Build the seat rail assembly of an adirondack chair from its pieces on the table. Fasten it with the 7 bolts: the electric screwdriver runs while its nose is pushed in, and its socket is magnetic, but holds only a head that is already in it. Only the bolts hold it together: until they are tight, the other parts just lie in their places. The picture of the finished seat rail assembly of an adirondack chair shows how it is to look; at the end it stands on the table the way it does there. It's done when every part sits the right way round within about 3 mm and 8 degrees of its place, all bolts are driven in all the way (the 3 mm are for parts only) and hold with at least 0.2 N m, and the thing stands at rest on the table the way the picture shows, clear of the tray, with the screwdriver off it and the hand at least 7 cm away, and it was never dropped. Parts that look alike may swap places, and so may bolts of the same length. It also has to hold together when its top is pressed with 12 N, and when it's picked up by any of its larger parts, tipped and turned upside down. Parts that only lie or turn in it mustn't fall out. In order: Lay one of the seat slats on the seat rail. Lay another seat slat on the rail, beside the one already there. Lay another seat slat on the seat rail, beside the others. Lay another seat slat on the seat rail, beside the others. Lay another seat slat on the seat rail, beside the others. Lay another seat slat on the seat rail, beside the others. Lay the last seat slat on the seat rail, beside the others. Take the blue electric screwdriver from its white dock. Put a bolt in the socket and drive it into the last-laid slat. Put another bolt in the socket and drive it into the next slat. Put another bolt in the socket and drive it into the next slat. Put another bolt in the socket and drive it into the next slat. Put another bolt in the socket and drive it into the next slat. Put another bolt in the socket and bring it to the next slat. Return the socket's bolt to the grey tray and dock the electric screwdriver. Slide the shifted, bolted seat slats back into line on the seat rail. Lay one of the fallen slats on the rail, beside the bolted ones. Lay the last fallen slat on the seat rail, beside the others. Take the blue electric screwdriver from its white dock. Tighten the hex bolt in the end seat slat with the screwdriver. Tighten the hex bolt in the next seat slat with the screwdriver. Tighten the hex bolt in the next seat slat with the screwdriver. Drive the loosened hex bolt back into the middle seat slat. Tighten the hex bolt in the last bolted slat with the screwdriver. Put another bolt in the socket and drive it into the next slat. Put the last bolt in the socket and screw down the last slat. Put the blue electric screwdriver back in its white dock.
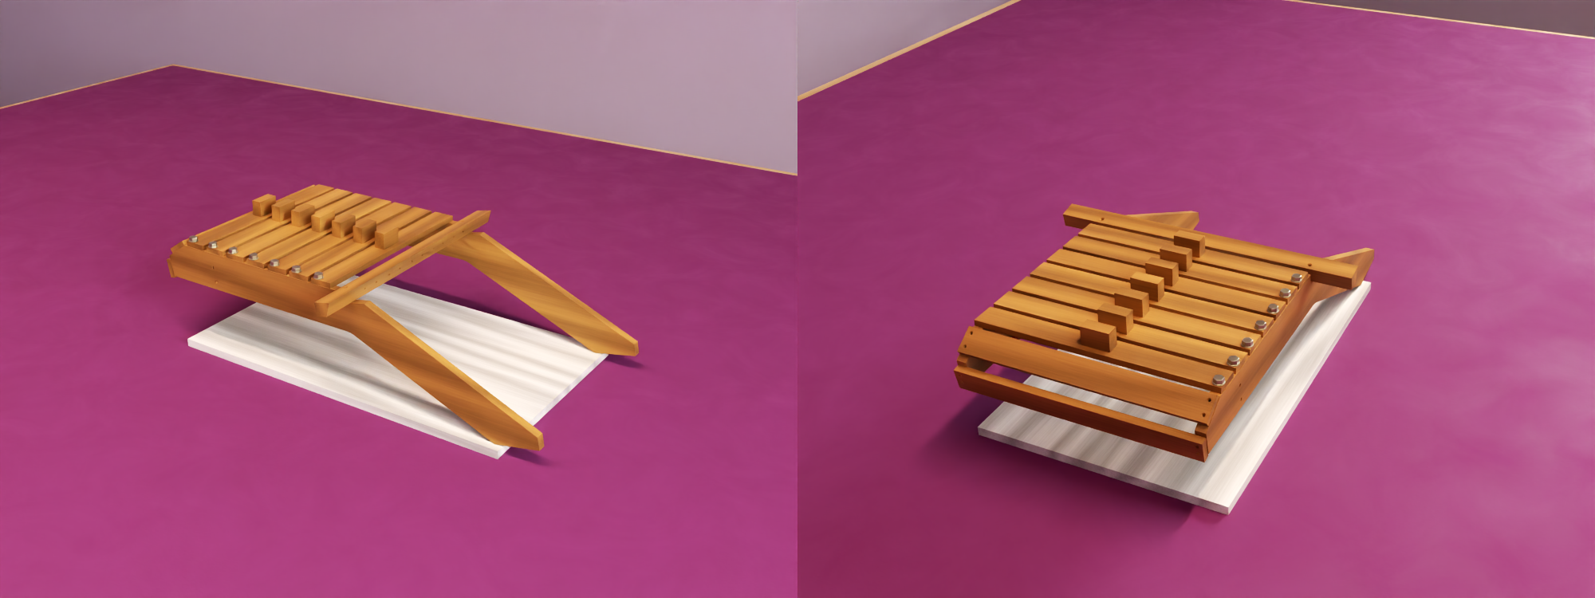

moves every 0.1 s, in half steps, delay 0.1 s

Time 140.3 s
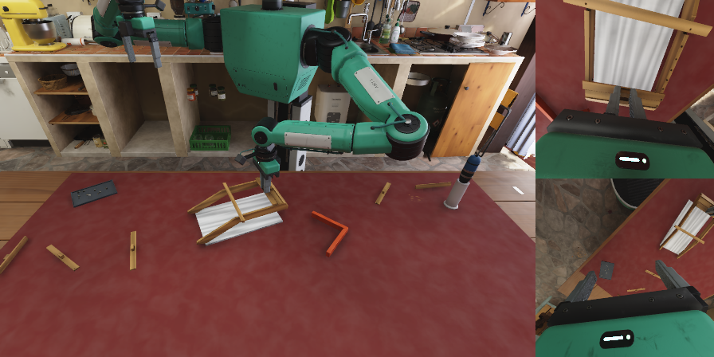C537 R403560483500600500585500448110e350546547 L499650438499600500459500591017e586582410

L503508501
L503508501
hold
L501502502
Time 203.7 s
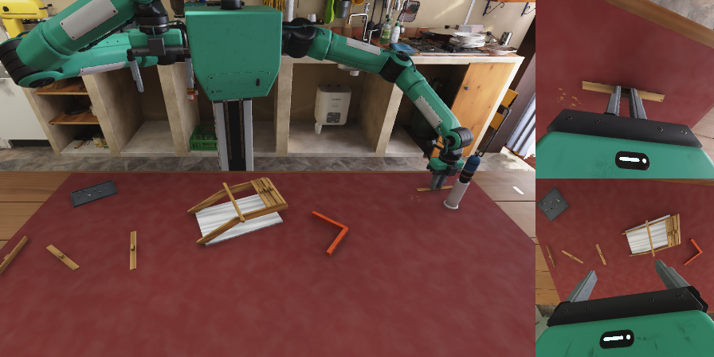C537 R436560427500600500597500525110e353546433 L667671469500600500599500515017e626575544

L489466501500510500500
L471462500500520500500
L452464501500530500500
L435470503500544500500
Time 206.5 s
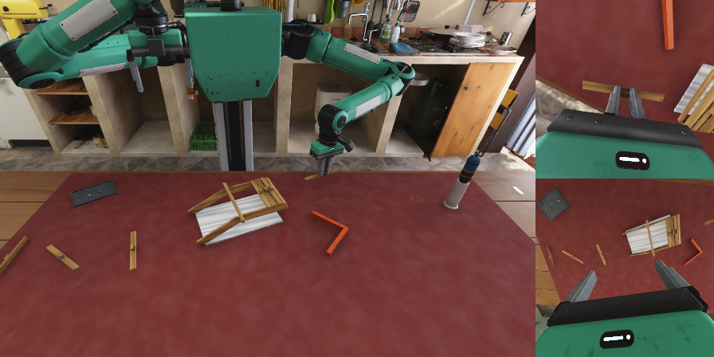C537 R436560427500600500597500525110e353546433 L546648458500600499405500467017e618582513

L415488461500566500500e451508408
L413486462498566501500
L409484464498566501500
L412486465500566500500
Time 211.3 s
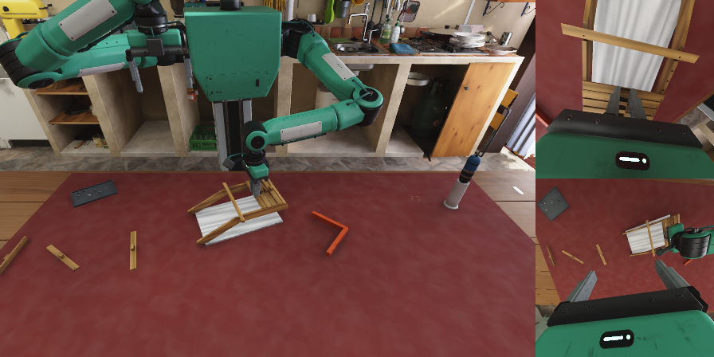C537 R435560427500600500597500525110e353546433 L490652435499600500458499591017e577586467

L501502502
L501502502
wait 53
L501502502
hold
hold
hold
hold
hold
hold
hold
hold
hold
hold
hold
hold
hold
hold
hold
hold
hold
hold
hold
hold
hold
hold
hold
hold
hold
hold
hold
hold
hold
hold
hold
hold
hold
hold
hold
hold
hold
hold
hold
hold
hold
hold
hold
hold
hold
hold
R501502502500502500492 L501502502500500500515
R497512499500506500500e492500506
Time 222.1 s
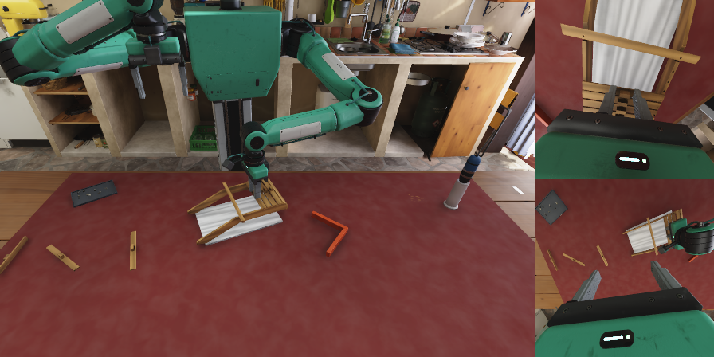C537 R433567424500600501599500515086e346544438 L490652435500600500458500591032e576586467

R464584471498540501491 L501496502
R461588470498542501500 L501488502
R462588472500542500492 L504476503
R462590472500542500500e469530528 L510464506
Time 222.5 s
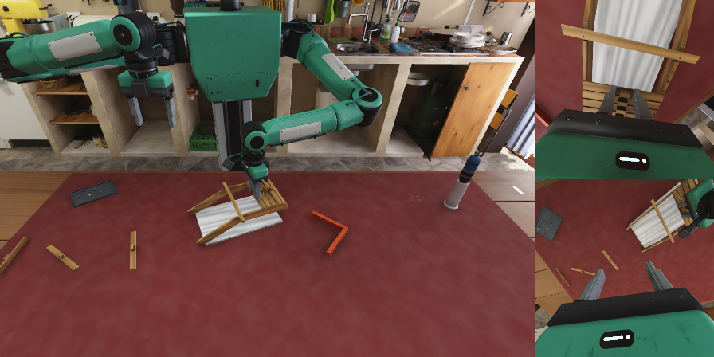C537 R425586418500600501599501485069e338550445 L490651435500600500458500591032e577585466

R466590470497540499492 L518456514
R466590466498542501500 L531448523
R466588466500542500492 L549446532
R466590467498542501500 L567444537
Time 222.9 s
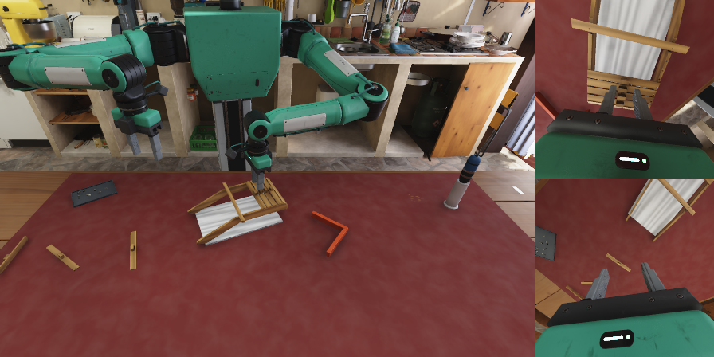C537 R417606410500600501590501456053e333556450 L494641438499600500458500591032e584579469

R464592471498542501491 L577446540
R464592471498542501500 L578442542
R461592470497542499492e495520509 L575440546
R461594470497542499500 L578442547
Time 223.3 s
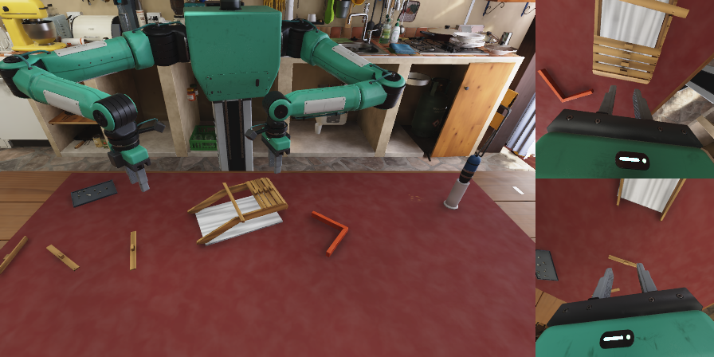C537 R409626403500600501572501430036e331561453 L510629446499600500458500591032e600572480

R464592471500540500496 L579446549
R468590471500540500500 L580448550500500500500
R472584474498536501500 L581448552
R474582479498530501500 L583448553
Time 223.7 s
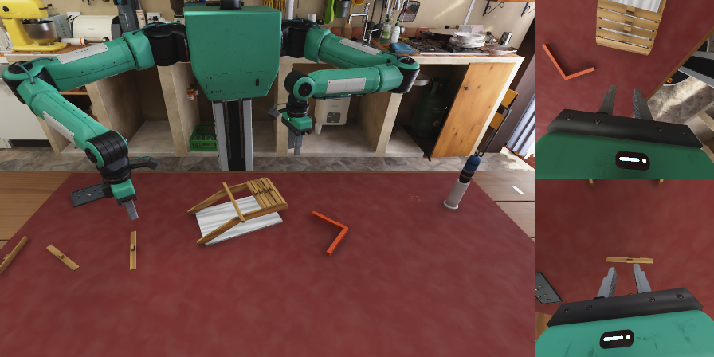C537 R402646397500600501548501412032e332567453 L527618456499600499458500591032e614565496

R479574484498522501500 L577452549
R486560489497514499500 L564460540
R493542495497506499500 L548468530
R497528499 L534476519
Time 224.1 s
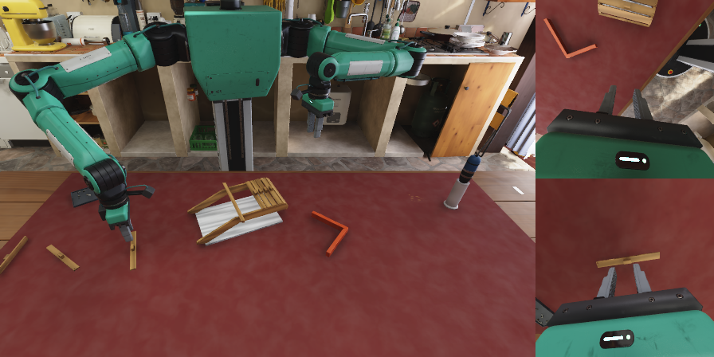C537 R398661393500600500535500406032e334572452 L541609465499600499458500591032e623559513

R500514500500500500500 L521486512
L510494506
L504498503
R499498503
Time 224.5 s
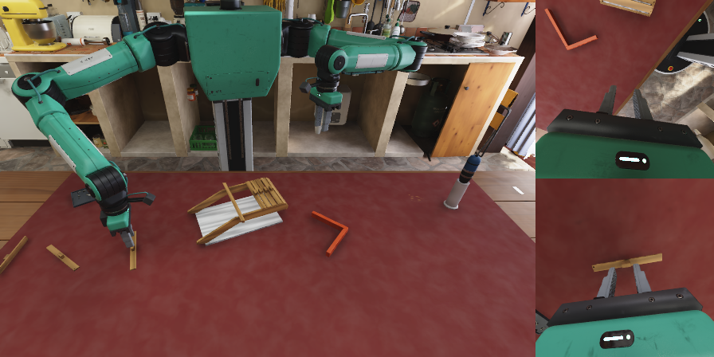C537 R398664393500600500534500406032e335573452 L545606467499600500458500591032e624558517

hold
hold
R501498502
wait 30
R501500502
R498508501
R496516497e509502491
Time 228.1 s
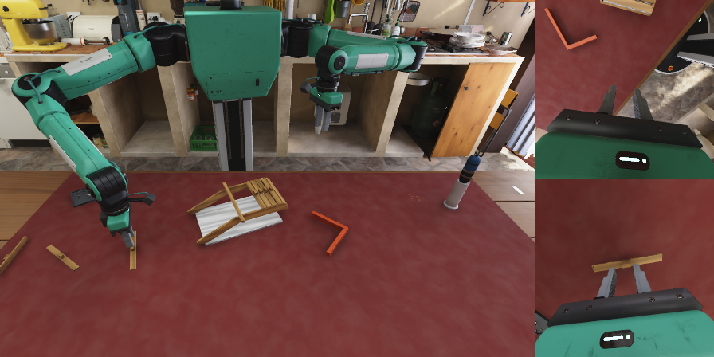C537 R397664393500600500534500406032e335573452 L545606467499600500458500591032e624558517

R497526495
R499528494500500500490
R498526501
R498514501
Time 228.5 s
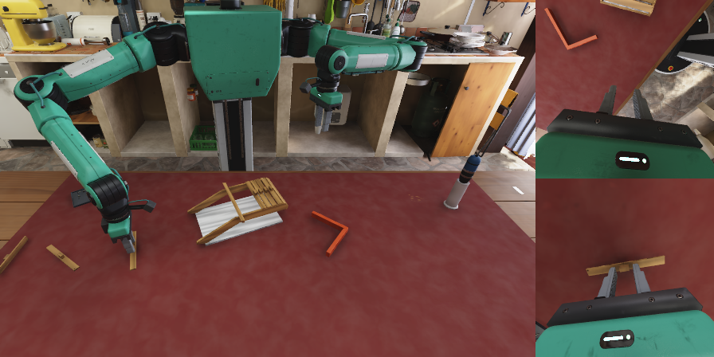C537 R397670392500600501534501406022e337575450 L545606467499600500458500591032e624558517

R499506503
hold
hold
R501498502500500500486
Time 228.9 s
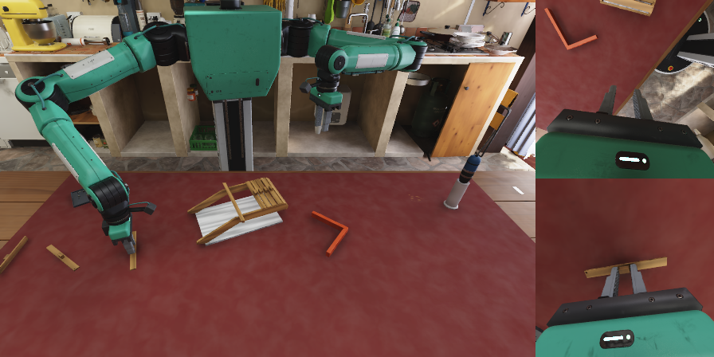C537 R397671392500600501534501406022e337575450 L545606467499600500458500591032e624558517

hold
hold
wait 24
R501492502
R501484502
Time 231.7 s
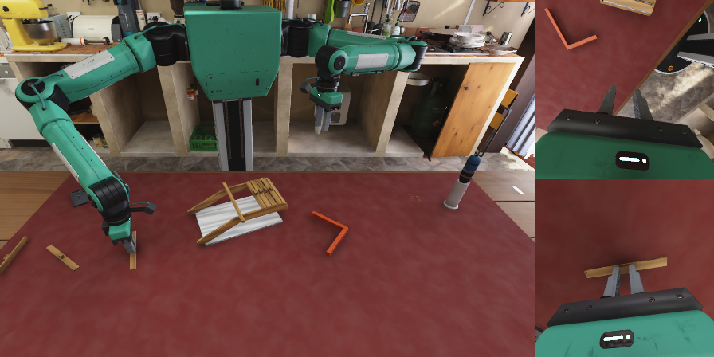C537 R397671392500600501534501406016e337575450 L545606467499600500458500591032e624558517

R504474505
R511466508
R522456514
R539448521
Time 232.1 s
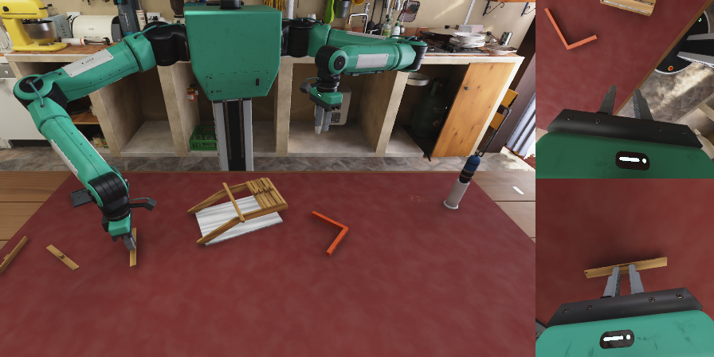C537 R398666393500600501534501406016e336573451 L545606467499600500458500591032e624558517

R559448529500498500500
R573454536
R582460541500498500500
R586462545500498500500e531500467
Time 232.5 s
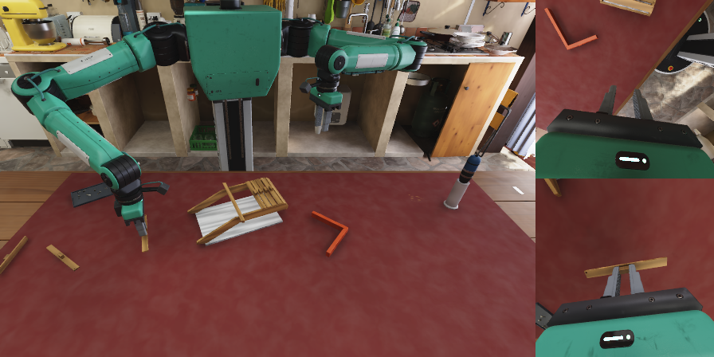C537 R411656399500600500535500406016e338572448 L545606467499600500458500591032e624558517

R587462547 Le499494498
R589460546500498500500
R592462542
R594466539502496499500
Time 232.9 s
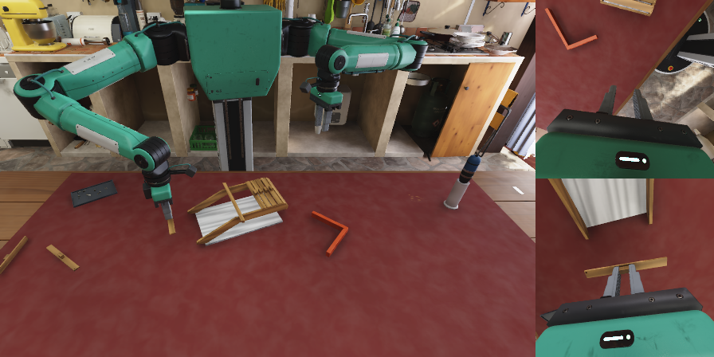C537 R430648408500600500537500407016e347572440 L545606467499600500458500591032e624557517

R596468538
R595476541500498500500
R596482547
R596486547500498500500
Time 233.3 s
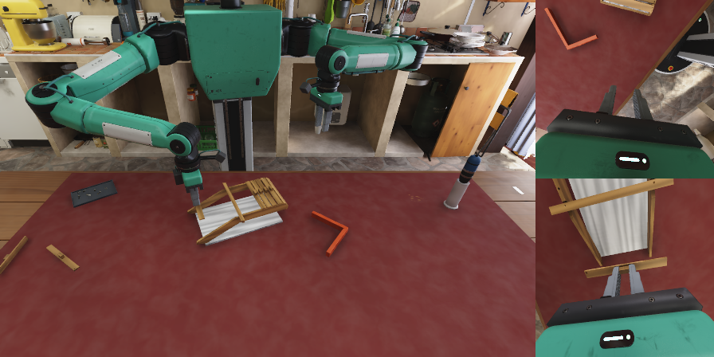C537 R450642416499600500538501408016e362575431 L546606467499600500458500591032e624557517

R595490545
R591492545499498498500 L499498503
R588496544499496498500
R585500543e590512474
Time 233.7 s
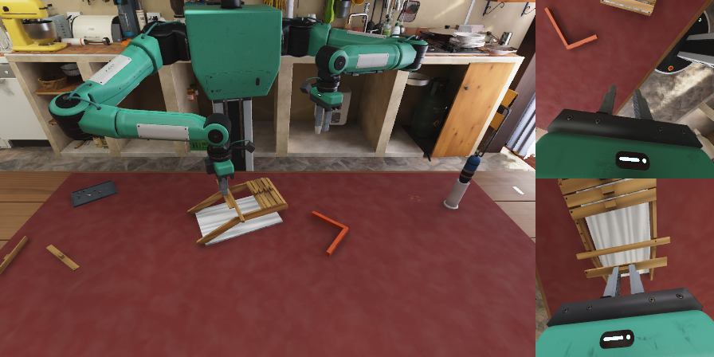C537 R470640426500600500540500408016e380578424 L546606467499600500458500591032e624557517

R575510535
R554522525
R530528517
R511534510
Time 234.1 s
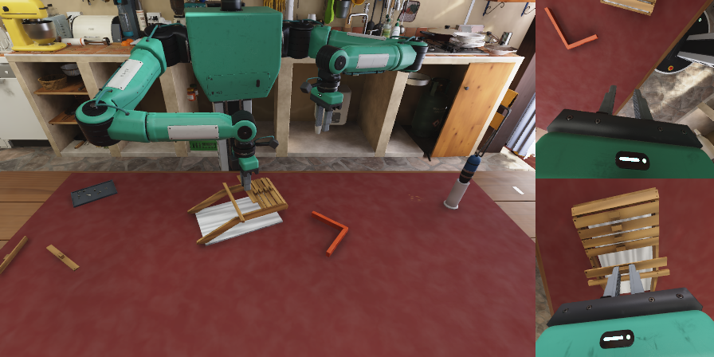C537 R485644432499600500540501409016e393582422 L546606467499600500458500591032e624558517

R503528505
R497514504
R496506502
hold
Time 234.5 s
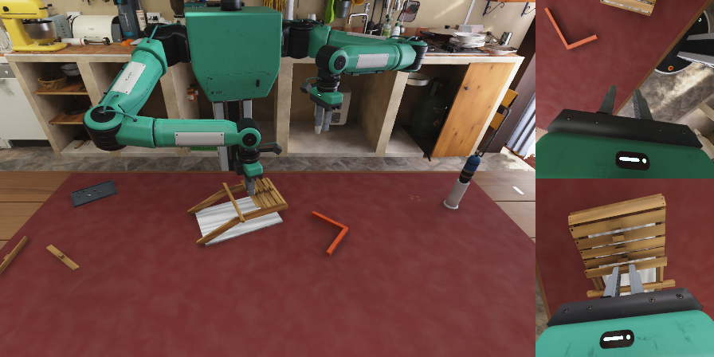C537 R486649433500600500540500409016e394584423 L546606467499600500458500591032e624558517

R496502502
hold
hold
R498498501
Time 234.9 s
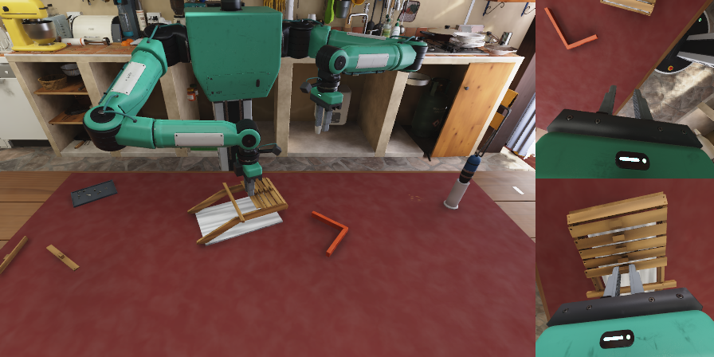C537 R485649433500600500540500409016e394584423 L546606467499600500458500591032e624558517

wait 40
R498500501
R496502500
R496506500
R496508500500502500500
R497506499
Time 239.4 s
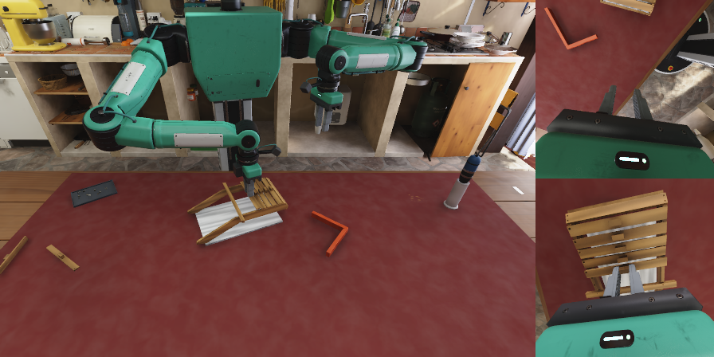C537 R485650433500600500540500408016e393585423 L546606467499600500458500591032e624558517

R498504501
hold
hold
hold
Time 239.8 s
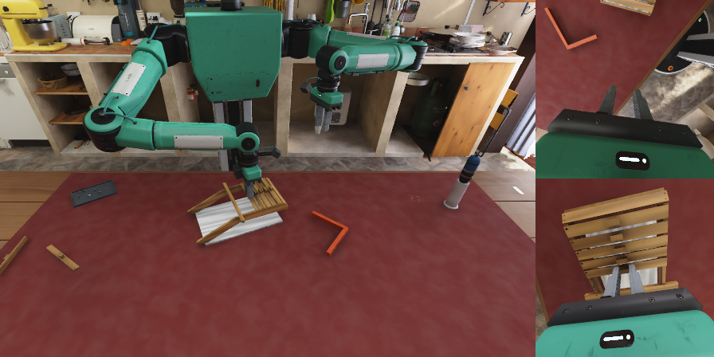C537 R485651433500600500540500408016e393585423 L546606467499600500458500591032e624558517

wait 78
R499498503500500500515
hold
hold
hold
hold
hold
hold
R496498500
R496494500
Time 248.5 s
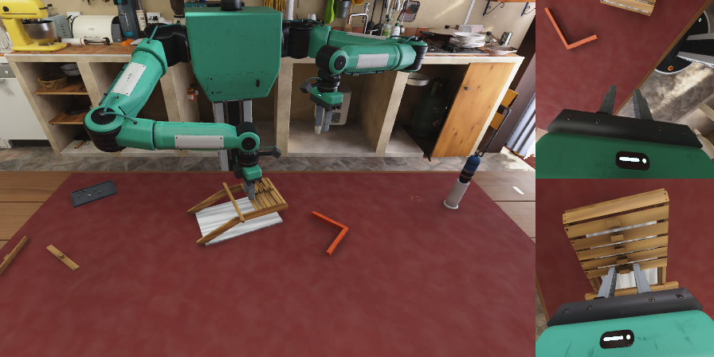C537 R485651433500600500540500408031e393585423 L546606467499600500458500591032e624558517

R496486502
R495478503500502500500
R489470501500506500500
R477468493500512500500
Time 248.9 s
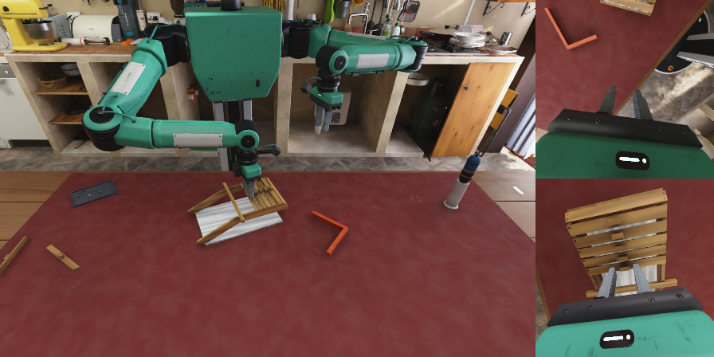C537 R484648433500600500539501408031e392583423 L546606467499600500458500591032e624558517

R458470487500522500500
R438478481500532500500
R421490474500540500500
R407500469500546500500
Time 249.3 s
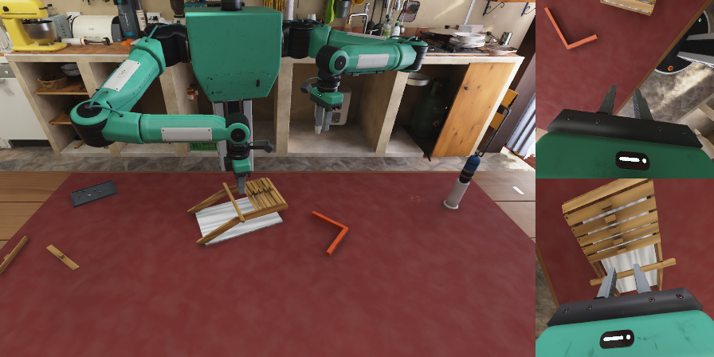C537 R475643429500600500521500402031e380581425 L546606467499600500458500591032e624558517

R398506469500552500500
R397506470500552500500
R398506469500552500500
R400506468500552500500
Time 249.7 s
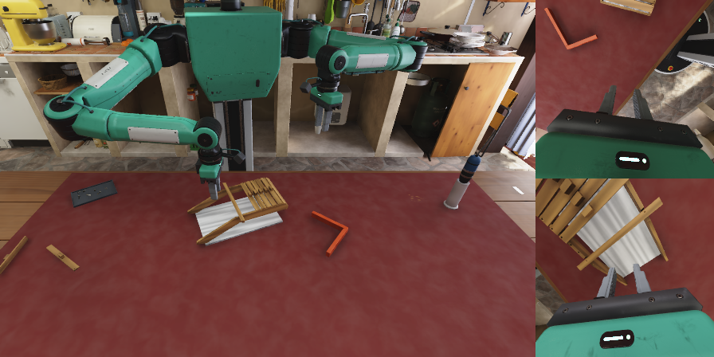C537 R454644422500600501484501401031e359580434 L546606467499600500458500591032e624558517

R400506468500550500500e424480545
R403506469498550501500
R407506467498552501500
R407508467501552502500
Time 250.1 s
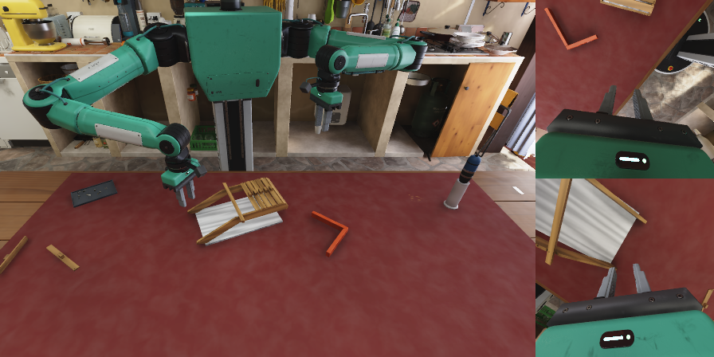C537 R433646415500600500448500414031e343576444 L546606467499600500458500591032e624558517

R405508468500552500500
R406510470500550500500
R405510468500550500500
R406510466500552500500
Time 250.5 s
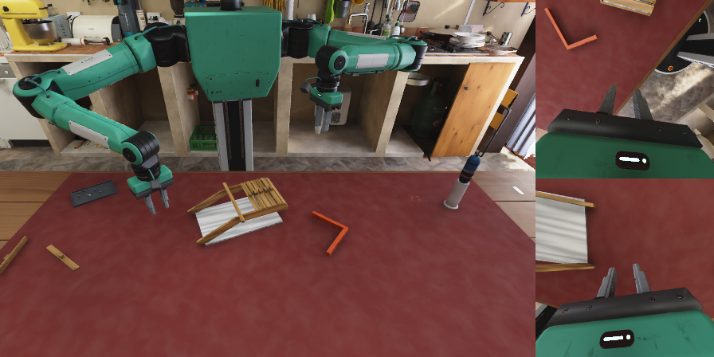C537 R413648408500600501420501440031e332572454 L545606467499600500458500591032e624558517

R405510468500552500500
R404508466498550501500e473480531
R403508465499550503500
R402506463501552502500
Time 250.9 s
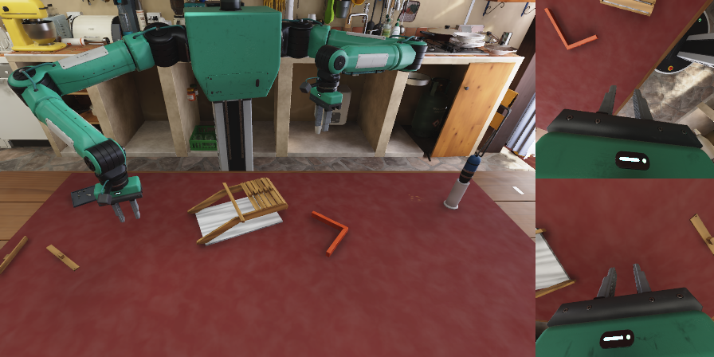C537 R392650401500600500403500474031e326569462 L545606467499600500458500591032e624558517

R400506464500552500500
R400506468498552501500
R400506473498550501500
R401506470500550500500
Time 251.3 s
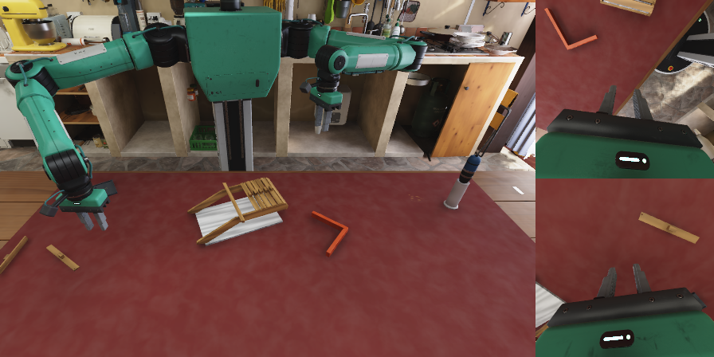C537 R371652393500600501401500512031e322567467 L545606467499600500458500591032e624558517

R407508465500550500500
R423516468498544501500
R436526478499534503500
R455532486499524503500
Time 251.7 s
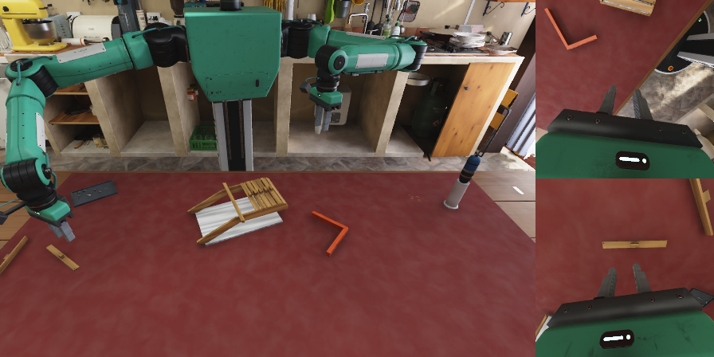C537 R353655386501600501411500545031e322567468 L545606467499600500458500591032e624558517

R474532492498514501500
R488528499500506500500
R496520502e508504489
R502510504
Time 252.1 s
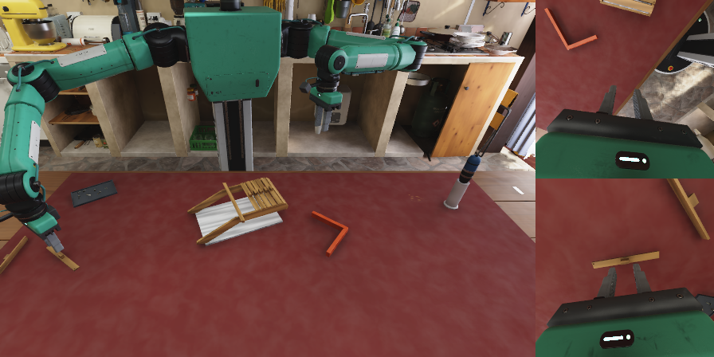C537 R347662384501600501415500553031e323569466 L545606467499600500458500591032e624558517

R502502504498500501500
hold
hold
hold
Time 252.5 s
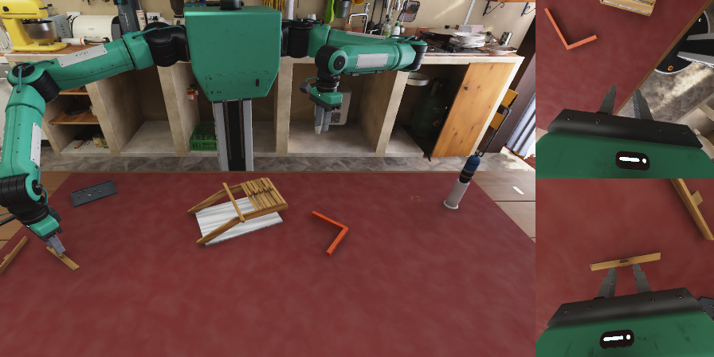C537 R348663385500600500415500553031e323569466 L545606467499600500458500591032e624558517

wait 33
R503504501
R502514499
R500524500
R498528501500500500490
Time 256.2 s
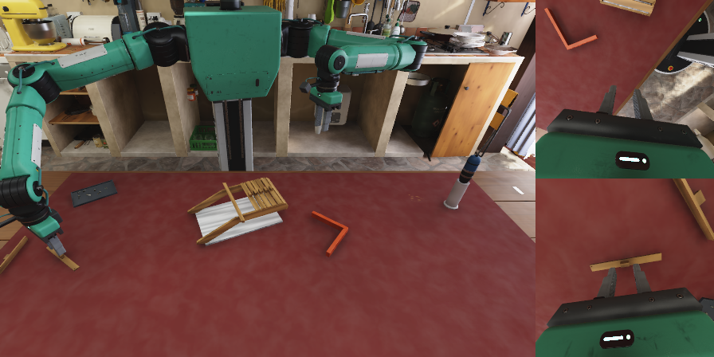C537 R348666384500600500415500553031e324571465 L545606467499600500458500591032e624558517

R498524501
R500518500
R503510501
hold
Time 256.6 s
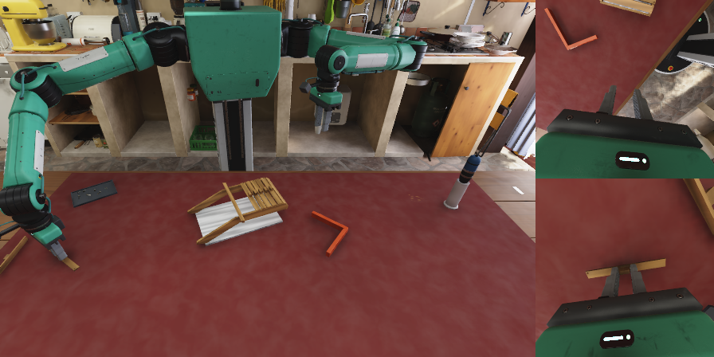C537 R347671384500600501415500553021e326573464 L545606467499600500458500591032e624558517

hold
R499496503500500500486
hold
hold
